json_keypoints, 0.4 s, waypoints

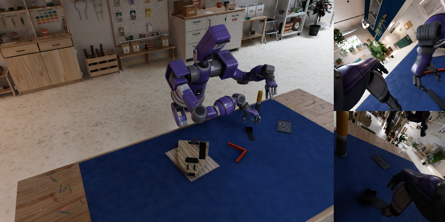R 403 203 111, 0 0 -100, 51 86 0, 56, tips 15 11 124, 24 82 125, 6 82 125, -10 40 66. L 399 341 263, 37 -21 -90, -78 45 -43, 64, tips 15 7 125, 15 -101 125, 6 -44 74, -10 -40 66. Base. Camera 1408 -843 1104, -77 32 -54, 42 91 -5
{"right": {"points": [402.9, 202.2, 230.9, 383.4, 170.1, 110.8, 422.2, 235.2, 111.0], "thumb": [14.7, 11.5, 124.0], "index": [23.8, 82.2, 125.4], "middle": [6.3, 82.4, 125.1], "ring": [-10.0, 40.2, 65.7]}, "left": {"points": [354.0, 366.4, 371.1, 365.8, 359.9, 244.7, 431.4, 322.3, 280.5], "thumb": [14.7, 6.5, 124.6], "index": [15.3, -100.7, 125.4], "middle": [6.2, -43.7, 73.9], "ring": [-10.4, -40.1, 65.8]}, "base": [0.0, 0.0, 0.000]}

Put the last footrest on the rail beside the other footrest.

{"right": {"points": [391.2, 202.3, 216.4, 372.1, 169.2, 96.5, 409.7, 235.3, 96.3], "thumb": [14.7, 11.8, 124.0], "index": [23.8, 82.4, 125.5], "middle": [6.3, 82.5, 125.1], "ring": [-10.0, 40.3, 65.8]}, "left": {"points": [353.9, 366.4, 371.2, 365.8, 359.8, 244.9, 431.3, 322.3, 280.6], "thumb": [14.8, 6.0, 124.2], "index": [15.3, -100.6, 125.4], "middle": [6.3, -43.8, 73.8], "ring": [-10.4, -40.0, 65.8]}, "base": [0.0, -0.2, 0.000]}
